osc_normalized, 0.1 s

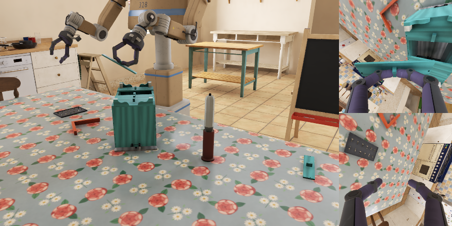R 551 -305 295, 66 5 -75, 73 17 66, 58, tips 0 -38 146, 0 37 147. L 594 166 300, 65 -16 -74, -38 78 -50, 3, tips 0 8 129, 0 -11 130. Base. Camera 1474 967 494, -80 -51 -33, -53 85 -1

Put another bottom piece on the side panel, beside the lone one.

[-0.003, 0.031, 0.011, -0.011, -0.001, 0.000, 0.07, 0.000, 0.000, 0.000, 0.000, 0.000, 0.000, -0.003, 0.030, -0.003, -0.011, -0.001, 0.000, 1.00, 0.000, 0.000, 0.000, 0.000, 0.000, 0.000, 0.006, 0.131, -0.060]
